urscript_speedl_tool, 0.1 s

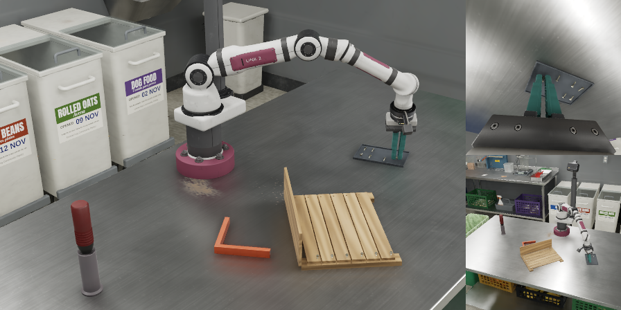R 448 927 1792, 2 98 21, -99 0 11, 6. Camera 952, -1 45 89, 100 3 0

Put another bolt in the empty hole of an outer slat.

speedl(in_tool([0.069, 0.092, -0.033, -0.20, 0.37, 0.31]), a=5)
rq_move(255)
